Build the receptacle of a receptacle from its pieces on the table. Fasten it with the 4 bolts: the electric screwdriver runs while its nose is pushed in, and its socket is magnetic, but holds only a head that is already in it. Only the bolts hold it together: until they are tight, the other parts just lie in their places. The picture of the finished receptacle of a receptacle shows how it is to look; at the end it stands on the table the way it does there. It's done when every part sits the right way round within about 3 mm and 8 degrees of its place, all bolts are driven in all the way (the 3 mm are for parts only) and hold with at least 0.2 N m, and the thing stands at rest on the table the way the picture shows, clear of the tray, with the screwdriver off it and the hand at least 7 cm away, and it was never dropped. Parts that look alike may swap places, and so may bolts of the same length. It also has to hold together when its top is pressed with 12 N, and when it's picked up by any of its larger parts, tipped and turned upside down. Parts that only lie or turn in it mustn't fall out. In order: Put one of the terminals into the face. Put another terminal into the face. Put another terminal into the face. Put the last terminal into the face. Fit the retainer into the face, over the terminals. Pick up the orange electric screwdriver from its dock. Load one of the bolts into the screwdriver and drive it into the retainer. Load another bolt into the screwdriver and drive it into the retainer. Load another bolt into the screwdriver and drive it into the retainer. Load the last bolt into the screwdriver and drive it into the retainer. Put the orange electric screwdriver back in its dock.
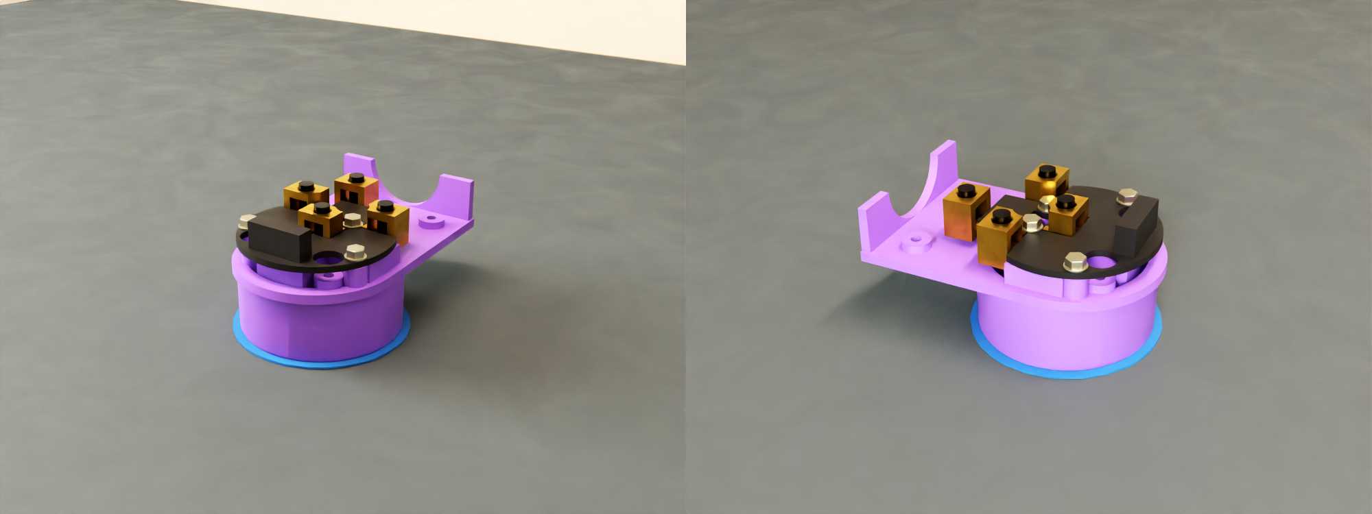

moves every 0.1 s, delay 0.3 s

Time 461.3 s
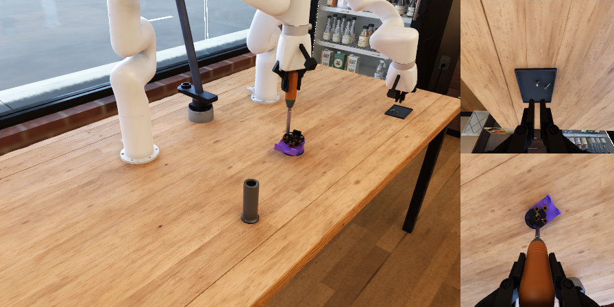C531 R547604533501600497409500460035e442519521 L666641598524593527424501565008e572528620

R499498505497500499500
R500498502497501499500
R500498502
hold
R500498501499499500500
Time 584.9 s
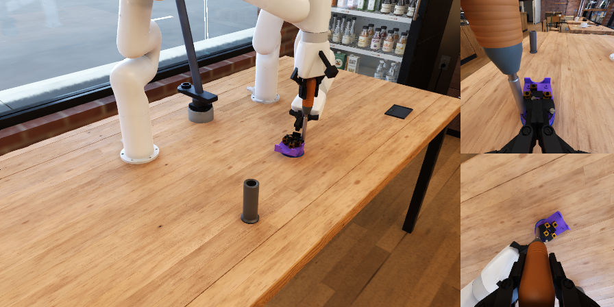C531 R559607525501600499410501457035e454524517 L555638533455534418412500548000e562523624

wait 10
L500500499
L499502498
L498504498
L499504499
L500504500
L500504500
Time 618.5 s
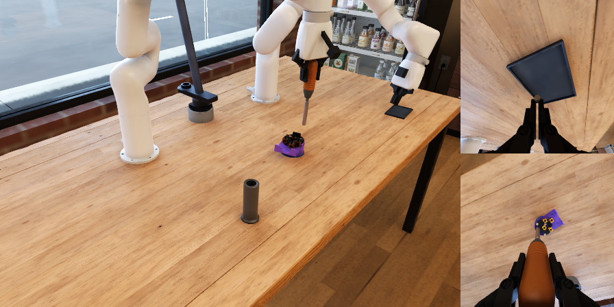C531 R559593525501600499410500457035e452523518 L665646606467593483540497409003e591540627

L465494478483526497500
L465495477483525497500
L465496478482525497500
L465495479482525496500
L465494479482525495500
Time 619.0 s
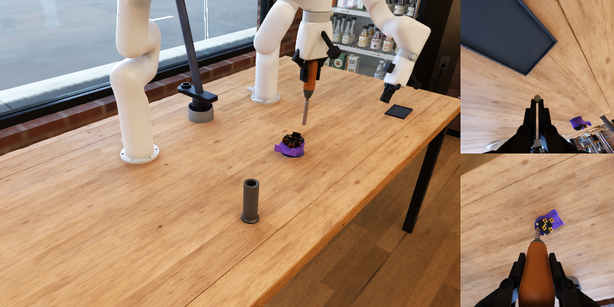C531 R559593525501600499410500457035e452523518 L650641596463589475501473404003e582532630

L465493478481524494500
L464494477481524494500
L467495479481522494500
L467494477480523493500
L466495479479522493500
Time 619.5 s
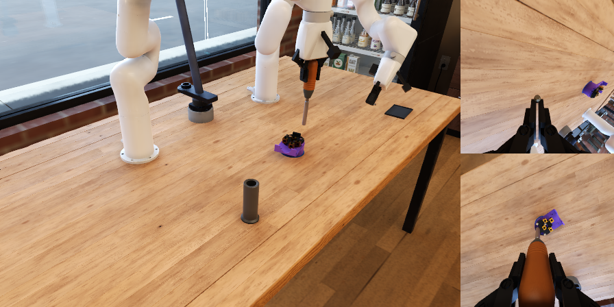C531 R559593525501600499410500457035e452523518 L631638584456583465456447428003e574527632

L465494478479522492500
L465495479479521491500
L466496479479521490500
R501496503 L466497480479520490500
R503492508500501500500 L466495479479520490500
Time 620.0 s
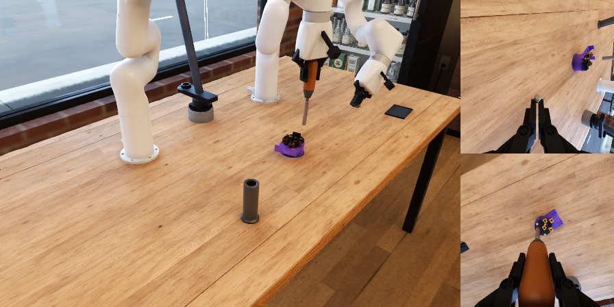C531 R559593525501600499410500457035e452523518 L613635573450575456427437474003e566523632

R506484518500503500500 L465495478478519489500
R509477527500504500500 L464495476477519489500
R512473532500504500500 L464495477478518488500
R514477531500503500500 L465495479478517488500
R515486527500503500500 L467496481478516488500
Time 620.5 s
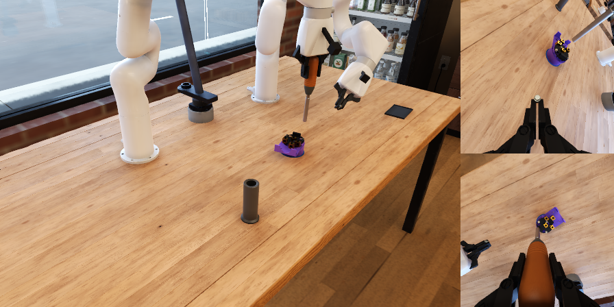C531 R560590529501600500409500459035e453523518 L595633561446566448416452527003e559521632

R515494523 L470496481480514489500
R512500515 L477496485485510491500
R508502509500500500500 L485497491490507494500
R505501503 L493498496494503497500
R502500502
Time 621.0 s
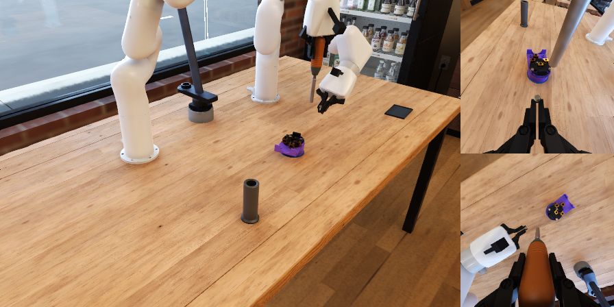C531 R567581543501600499407500464035e463528521 L577631550442556441424488563003e553519630

hold
hold
hold
hold
hold
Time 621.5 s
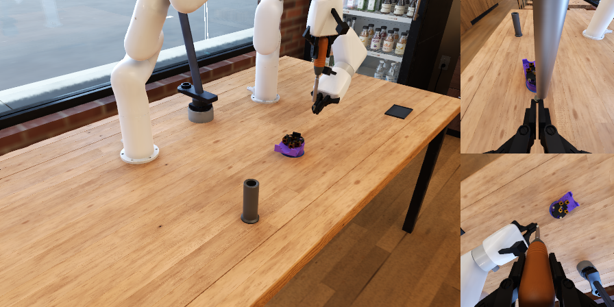C531 R569582546501600499407500464035e466530522 L573630548442554439427499569003e551519630

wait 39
L499499501
L498497502
L498494503
L498493502
L499493501
L500495501
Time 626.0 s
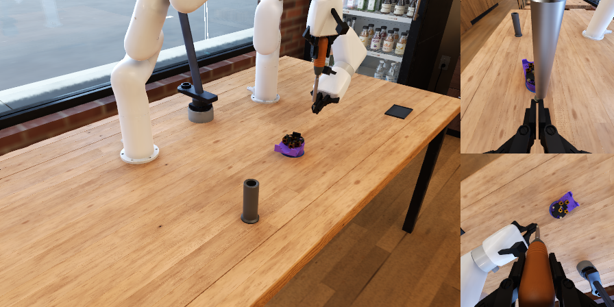C531 R569582546501600499407500464035e466530522 L572629548442554439427499569003e551519630

L501496500
L501498500
hold
hold
hold
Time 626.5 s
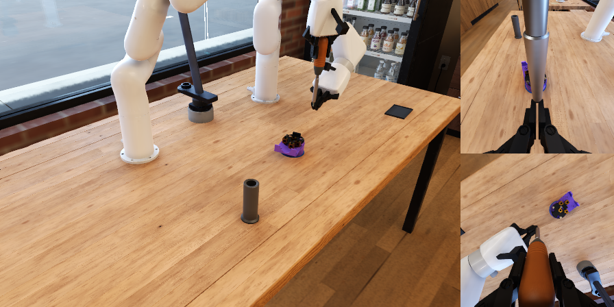C531 R569582546501600499407500464035e466530522 L572626549442554439427499569003e547518631

hold
L500500500
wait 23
L500501499500500500514
L500501499500500500507
hold
hold
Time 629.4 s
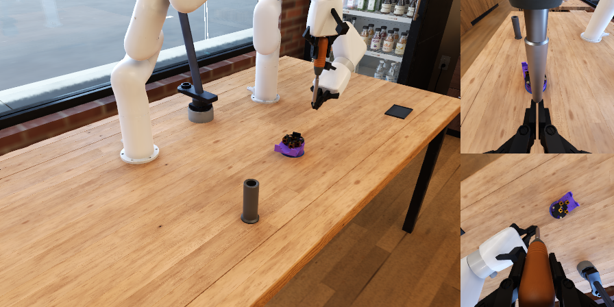C531 R569582546501600499407500464035e466530522 L572626549442554439427499569003e547518631

hold
hold
hold
hold
L501499502
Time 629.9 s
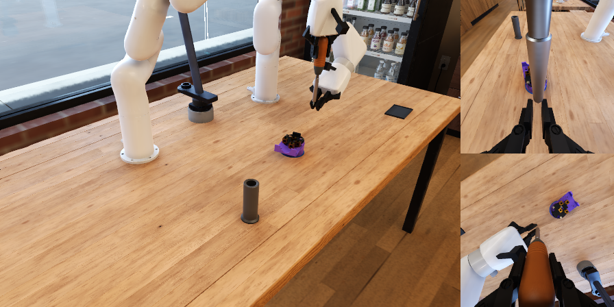C531 R569581546501600499407500464035e466530522 L572626548442554439427499569013e547518631

L504497505
R498499498 L508494508
R495500495 L512491511
R491501490 L513490512
R485503485 L510493511
R481505480 L505496506
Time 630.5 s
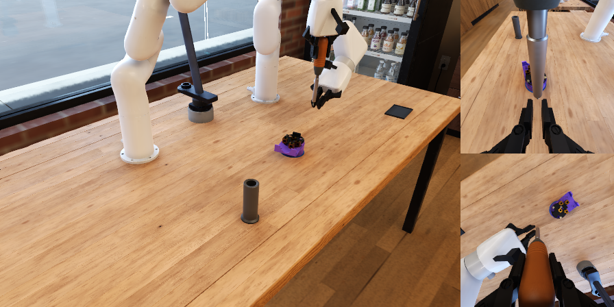C531 R569582546500600499407500464035e466530522 L573625550442554439427499569013e546518632

R479506478
R477507476499500500500
R476506475
R477507477 L500500500
R477509478
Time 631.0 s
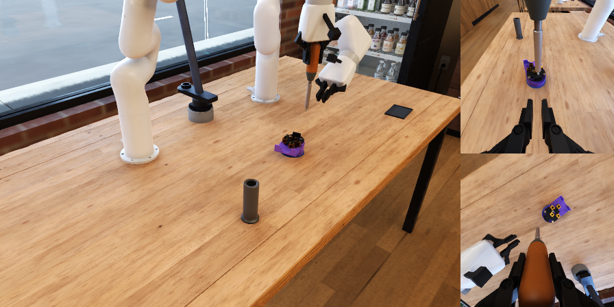C531 R561584538501600499407500464035e455524520 L578622555442554439427499569013e545518633

R481511482499500499500
R487514486
R493517492
R497519496
R500516498
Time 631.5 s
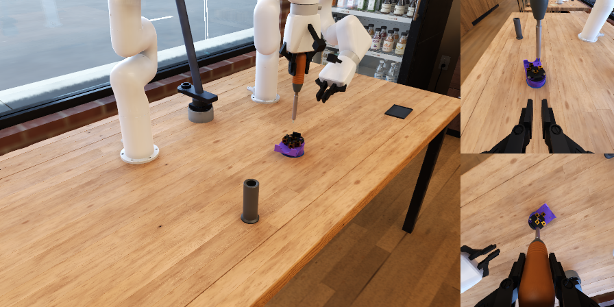C531 R549589526502600498407501464035e442519520 L578622555442554439427499569013e545518633

R500511500
R499505500
hold
R500499500
hold
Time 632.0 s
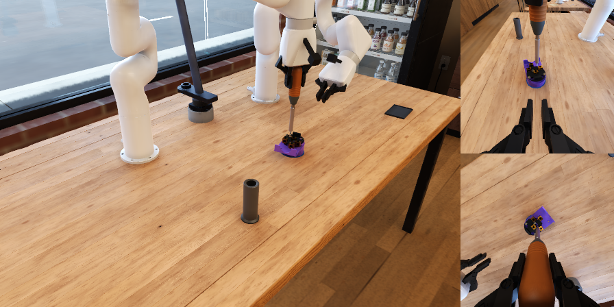C531 R547598524502600498407501464035e441519520 L578622555442554439427499569013e545518633

hold
hold
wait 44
R500502501
R500504502
R500507502
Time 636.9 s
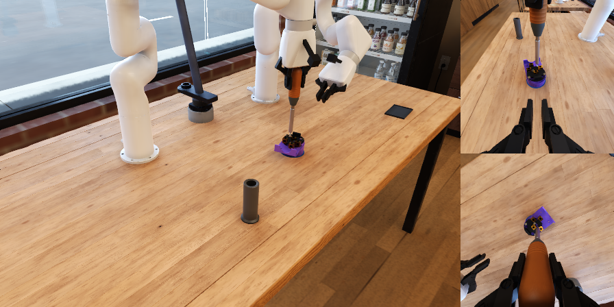C531 R547598524502600498407501464035e441519520 L578622555442554439427499569013e545518633

R500507501
R500506500
R500504500
R501502500
R500503500
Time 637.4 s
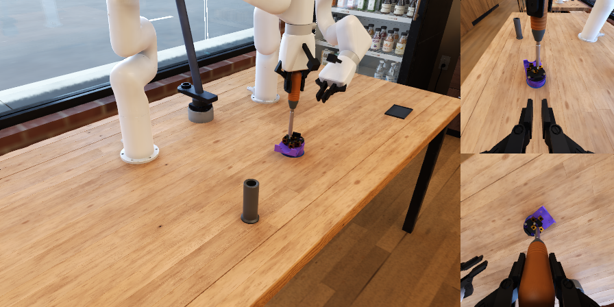C531 R547602524502600498407501464035e441519520 L578622555442554439427499569013e545518633

hold
hold
hold
hold
hold
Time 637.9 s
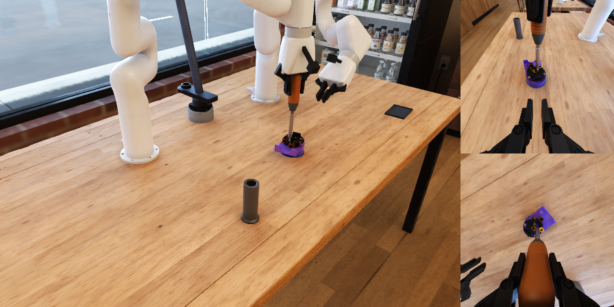C531 R548603524502600498407501464035e442519520 L578622555442554439427499569013e545518633

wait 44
R500500500
R500502500
R500505500
R500506500
R500506500
R500506500
R500507500
R500507500
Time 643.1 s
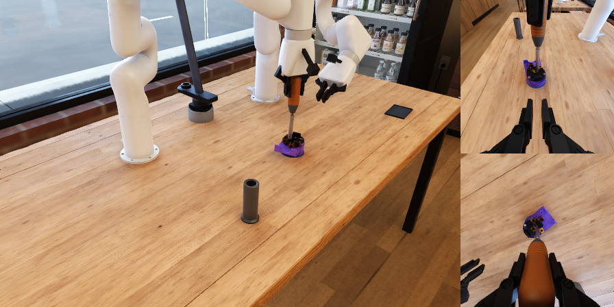C531 R548605524502600498407501464035e442520520 L578622555442554439427499569013e545518633

hold
R499506500
R499506500
R499507500
hold
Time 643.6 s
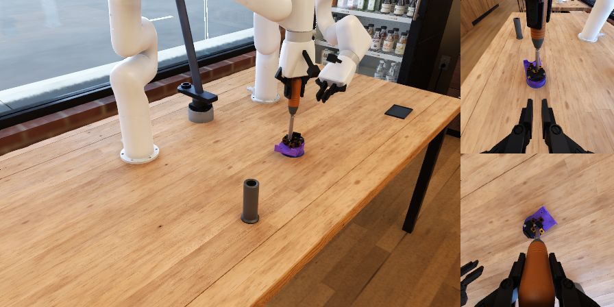C531 R548606524501600497407500464035e443520520 L578622555442554439427499569013e545518633

hold
R499507500
hold
hold
R500507500
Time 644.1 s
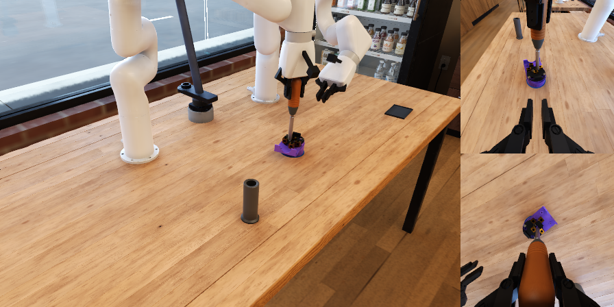C531 R548606524501600497407500464035e443520520 L578622555442554439427499569013e545518633

hold
hold
R499507500
hold
hold
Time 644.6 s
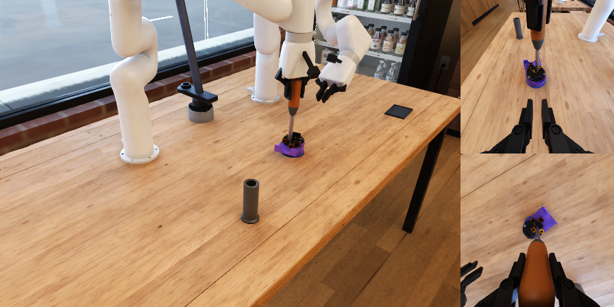C531 R548607524501600497407500464035e444520519 L578622555442554439427499569013e545518633

hold
R499507500
hold
hold
hold
